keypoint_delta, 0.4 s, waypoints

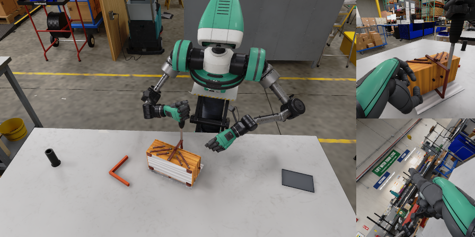R 61 680 817, 91 -20 36, 34 -15 -93, 0, tips 68 94 80, 22 33 66, 5 30 59, -11 28 54, -27 33 65. L 134 890 754, -65 74 16, 54 31 78, 5, tips 17 -33 107, 18 -62 108, 6 -44 74, -10 -41 66, -21 -39 59. Base. Camera 1053, -1 69 73, 100 1 0

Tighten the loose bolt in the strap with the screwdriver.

R500506499499499500499499500t496502500i501501496m500503498r500501496l500501497 L500501499497497497502500504t500500500i500500500m500500500r500500500l500500499 B500500500
